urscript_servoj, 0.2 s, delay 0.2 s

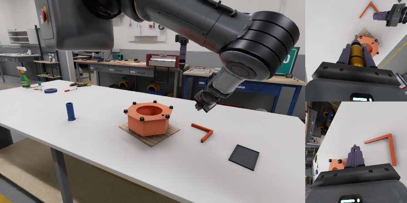R joints 37 63 -71 103 -17 -3 -73, 511 -214 920, 52 58 -63, 16 -79 -59, 3. L joints 125 -11 -128 74 -53 44 -54, 522 -66 1168, 0 0 -100, -80 -61 0, 35. Torso joints 517. Base. Camera -178 -644 1221, 61 72 -33, 77 -64 2
servoj([0.6409, 1.0992, -1.2339, 1.7923, -0.2930, -0.0604, -1.2740]) # right
rq_move(248) # right
servoj([2.1790, -0.1948, -2.2423, 1.2961, -0.9332, 0.7752, -0.9460]) # left
rq_move(159) # left
set_torso([0.517])
set_base([0.000, 0.000, 0.0000])

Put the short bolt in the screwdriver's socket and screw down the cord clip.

servoj([0.5944, 1.0190, -1.2953, 1.8589, 0.0083, -0.0671, -1.8619]) # right
rq_move(254) # right
servoj([2.1778, -0.1967, -2.2435, 1.2947, -0.9319, 0.7750, -0.9454]) # left
rq_move(255) # left
set_base([0.000, 0.000, -0.0003])
